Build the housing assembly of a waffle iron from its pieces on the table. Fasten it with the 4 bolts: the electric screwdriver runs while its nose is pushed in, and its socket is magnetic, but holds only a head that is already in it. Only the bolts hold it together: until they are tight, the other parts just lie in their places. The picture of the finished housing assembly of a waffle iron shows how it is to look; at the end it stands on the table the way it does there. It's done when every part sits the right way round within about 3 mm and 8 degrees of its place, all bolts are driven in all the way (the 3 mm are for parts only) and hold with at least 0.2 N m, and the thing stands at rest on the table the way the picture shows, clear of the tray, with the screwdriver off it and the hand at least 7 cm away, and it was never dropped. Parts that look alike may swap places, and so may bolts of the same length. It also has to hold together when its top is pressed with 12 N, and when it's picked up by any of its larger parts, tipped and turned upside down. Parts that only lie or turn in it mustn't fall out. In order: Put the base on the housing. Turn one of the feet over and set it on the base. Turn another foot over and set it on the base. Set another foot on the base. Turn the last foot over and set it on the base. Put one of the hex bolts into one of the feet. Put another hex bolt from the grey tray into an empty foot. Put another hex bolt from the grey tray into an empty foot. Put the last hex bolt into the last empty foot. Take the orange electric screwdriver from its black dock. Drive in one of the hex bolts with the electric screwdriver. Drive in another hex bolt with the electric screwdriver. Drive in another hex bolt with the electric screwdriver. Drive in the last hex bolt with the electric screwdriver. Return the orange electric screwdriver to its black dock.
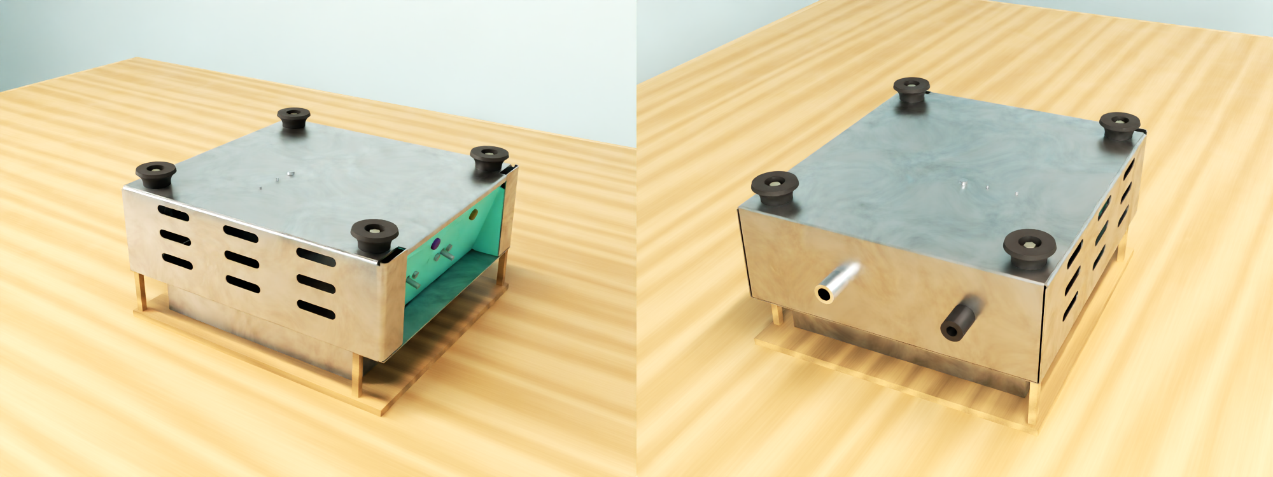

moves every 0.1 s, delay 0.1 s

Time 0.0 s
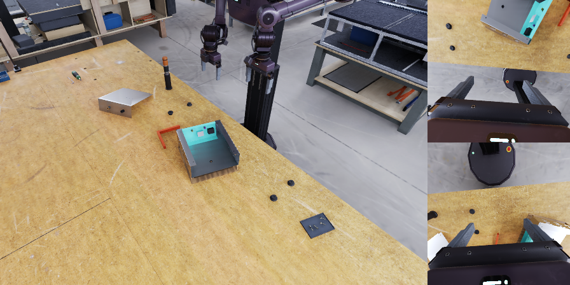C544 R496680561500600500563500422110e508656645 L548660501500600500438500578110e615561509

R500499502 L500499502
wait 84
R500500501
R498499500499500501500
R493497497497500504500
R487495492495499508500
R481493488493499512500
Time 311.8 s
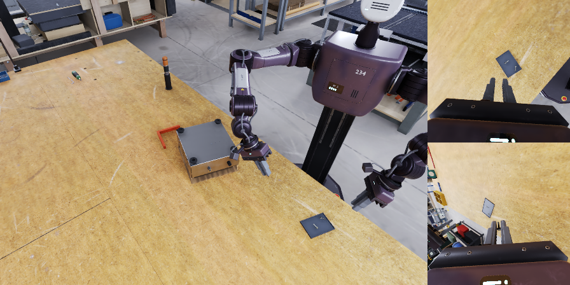C544 R545697411547582468445556562008e528632508 L621700375458591493529520594016e722627397

R455494521515525497500
R455496521515526497500e500487502
R455497522514527496500e501481501
R454497521513527496500e502481499 Le497499499
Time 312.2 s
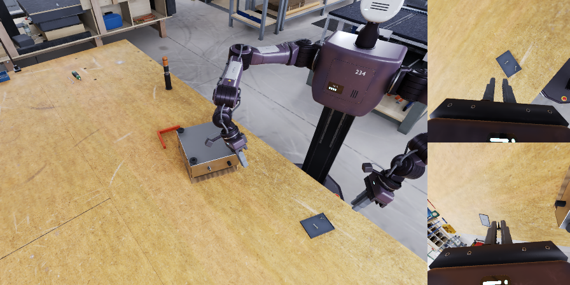C544 R524695420540586469480541589008e527627511 L621700374458591493529520594016e722626397

R454499521513529497500
R456500521513530497500e504492494
R458500520513531496500
R460503518512531497500e505496487
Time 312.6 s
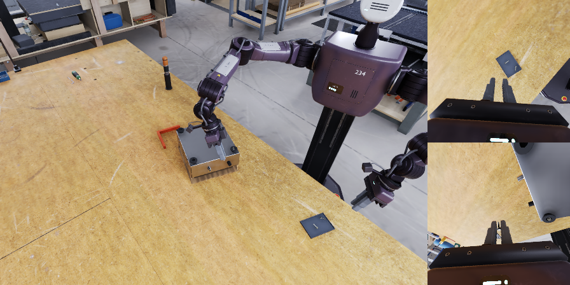C544 R504695429531590471526522594008e528622510 L621700375458591493529520594016e722627397

R462505517511532497500
R465505517510532497500
R469507517510532497500e503504487
R473508515509532497500
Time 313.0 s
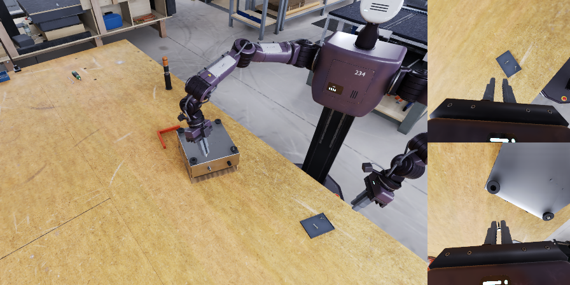C544 R487698436521594473570505572008e529623506 L620700375458591493529520594016e722628397

R477507512507531498500
R483511509506527498500e502509490
R488513507505520498500
R494512505503513499500
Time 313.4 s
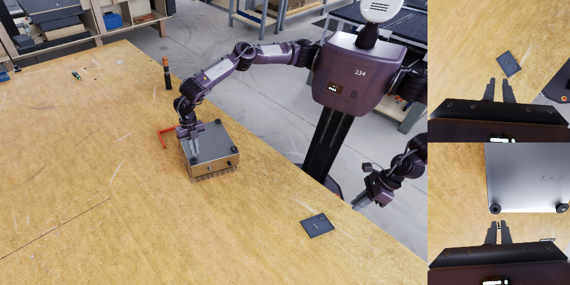C544 R478702440514596475592497538008e530626503 L621700375458591493529520594016e722627397

R498511503501508500500
R501508502
R502505502
hold
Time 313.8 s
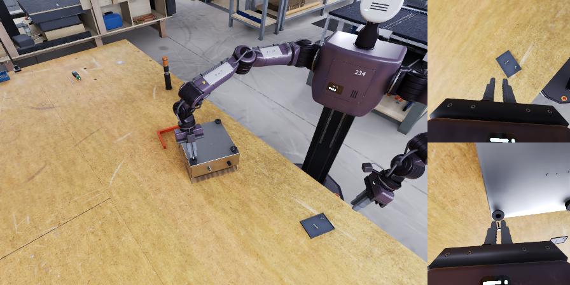C544 R477707440512596475595496531008e530628503 L621700375458591493529520594016e722627397

hold
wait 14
R502500502
R502503504500500499500
R501506505
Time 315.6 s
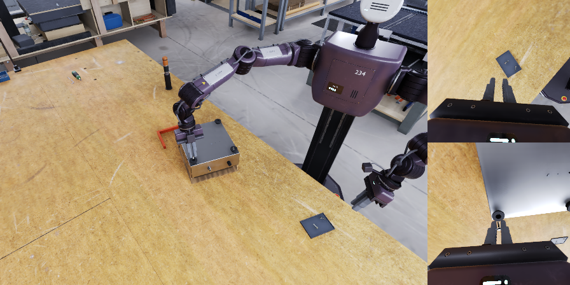C544 R477707441513596475595496532008e530629503 L621700375458591493529520594016e722627397

R501508505501501499500
R501509505
R502507503
R503505501
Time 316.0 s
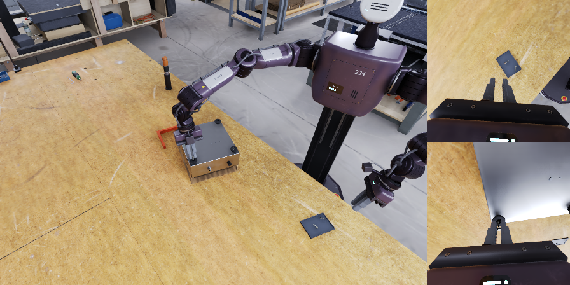C544 R477711442514596476595494531008e530631501 L621700374458591493529520594016e722627397

R503503501
R503502501
hold
hold
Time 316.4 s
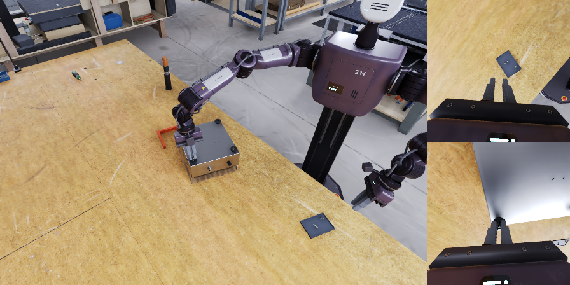C544 R477712442514596475595495531008e530632501 L621700375458591493528520594016e722627397

hold
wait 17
R502501501
R502500502
R502498502
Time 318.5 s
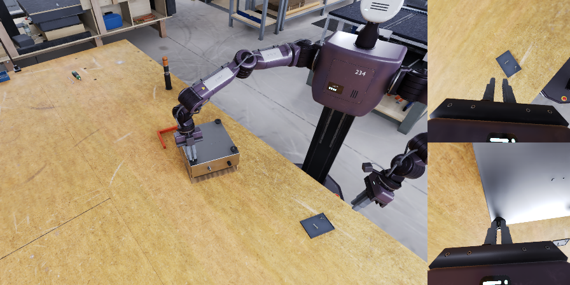C544 R477712442514596475595494531008e531632501 L621700375458591493529520594016e722627397

R503499502499499502500
R504499502498499504500
R504497502498499505500
R504499502498499504500
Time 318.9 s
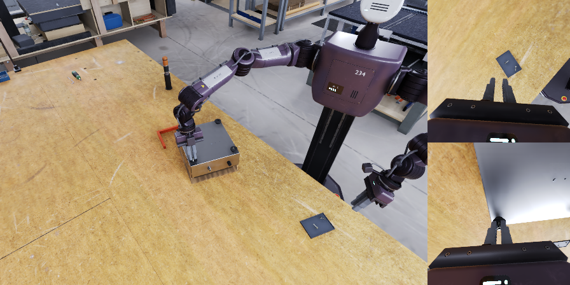C544 R477711442510596474595499532008e527630509 L621700374458591493529520594016e722627397

R503501501499500502500
R502502500
R502502500
R502501501
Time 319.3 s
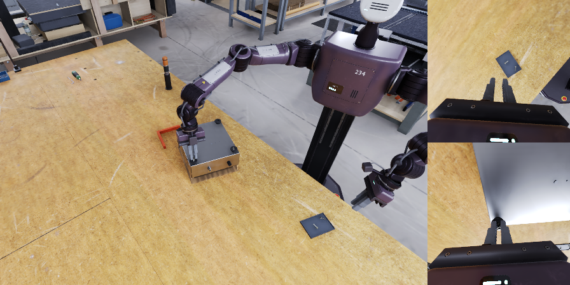C544 R477712442507596473595502532008e527630511 L621700375458591493529520594016e722627397

hold
hold
hold
hold
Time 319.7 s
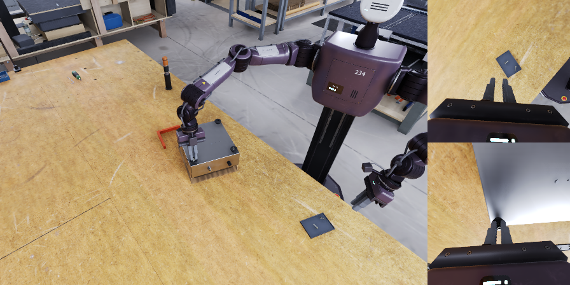C544 R478712442508596473595502532008e527630512 L621700375458591493529520594016e722627397

hold
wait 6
R501500501
hold
R500501501
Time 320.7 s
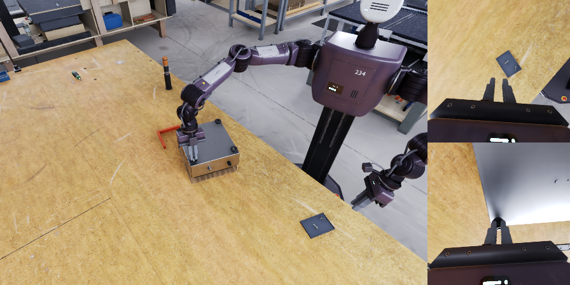C544 R477712442508596473595501532008e527631511 L621700375458591493529520594016e722627397

R500501501500500500515
R500501501500500501507
hold
hold
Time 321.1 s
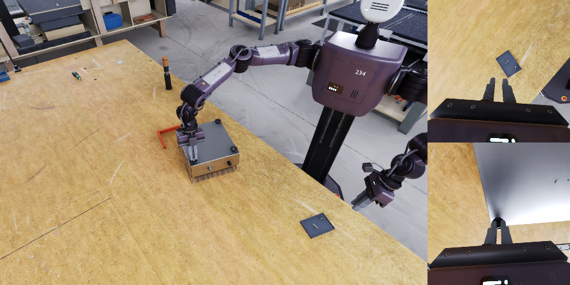C544 R477712442508596473595502532008e527631511 L621700375458591493528520594016e722627397

R500501501500500500500
hold
hold
hold
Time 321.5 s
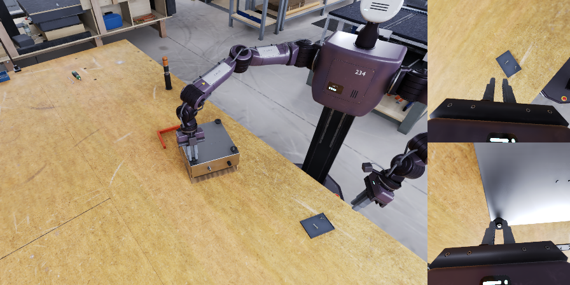C544 R477712442508596473595501532015e527631510 L621700375458591493529520594016e722627397

hold
hold
hold
hold
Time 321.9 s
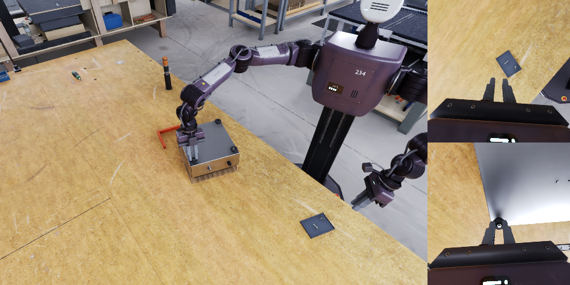C544 R477712442508596473595502532015e527631510 L621700375458591493529520594016e722627397

hold
hold
hold
hold
hold
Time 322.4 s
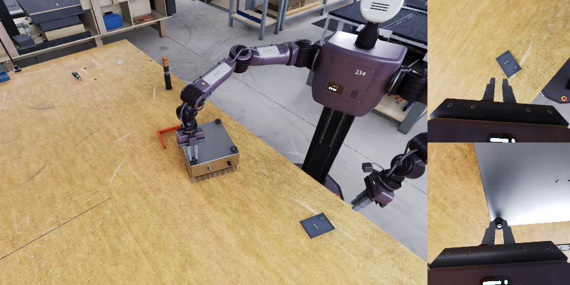C544 R477712442508596473595502532015e527631510 L621700375458591493529520594016e722627397

hold
hold
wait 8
R502499501
R501497502
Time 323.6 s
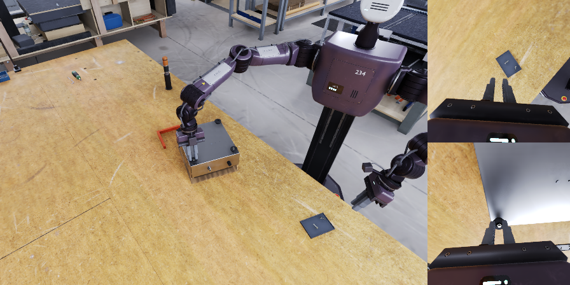C544 R477712442508596473595502532015e527631511 L621700375458591493529520594016e722627397

R501491501500502500500
R501485501501506500500
R501481500501512500500
R501479499502518500500
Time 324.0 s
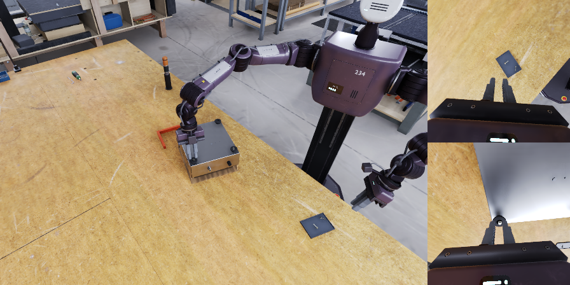C544 R477708442506596474597501526015e527628512 L620700375458591493529520594016e722627397

R500482498503523499500
R500486496502528499500
R500495496502531500500
R499503496501531500500
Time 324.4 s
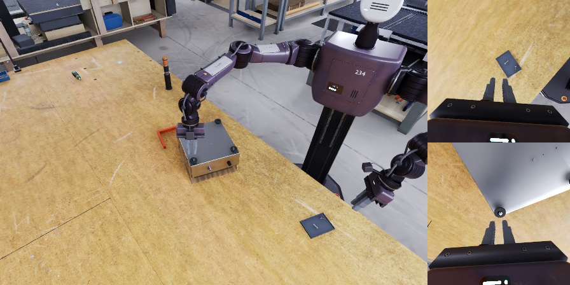C544 R476701440497597476599500487015e527627513 L621700374458591493528520594016e722627397

R499509496500528500500
R499512497500525500500
R500512499500519500500
R501510500499512500500
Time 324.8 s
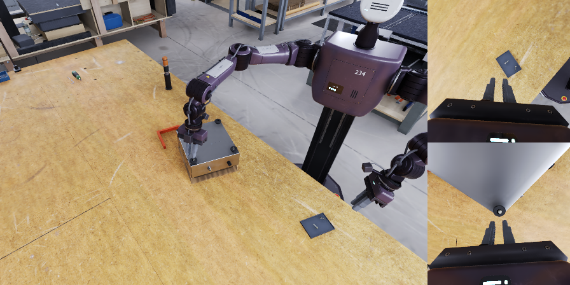C544 R475706438488597480586501449015e527631512 L621700375458591493529520594016e722627397

R501505501499506500500
hold
hold
hold
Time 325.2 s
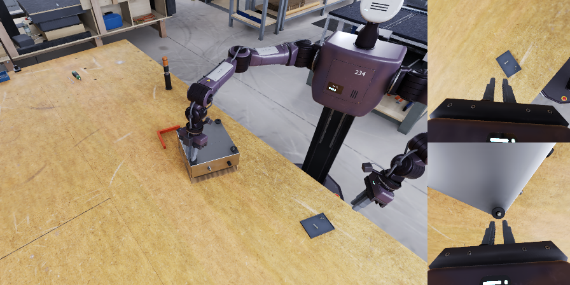C544 R475708438486597481581500442015e527632512 L621700375458591493529520594016e722627397

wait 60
R502499500
R503497500500499500519
R508496498501495500500
R515496494501490500500
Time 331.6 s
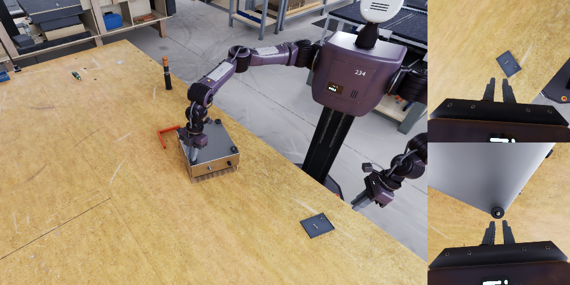C544 R476707437487597481583500445015e527631512 L621700375458591493529520594016e722627397

R525498489501483500500
R534500485501476500500e502496494
R541502482501471500500
R546503479501468500500
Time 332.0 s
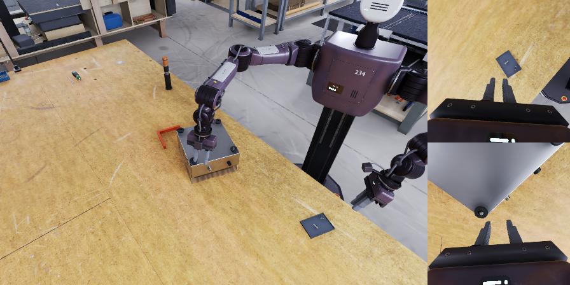C544 R490707430494598479597501476034e527630511 L621700375458591493529520594016e722627397

R548506479500467500500
R548507481499467500500
R546507481498466501500
R546506480497466501500e506498484
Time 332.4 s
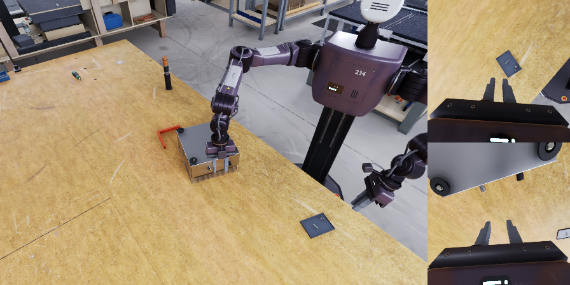C544 R508710422503598478598502522034e528630508 L621700374458591493529520594016e722627397

R545506480496466500500
R544506480495466500500
R544506482494467501500
R543506484493467501500
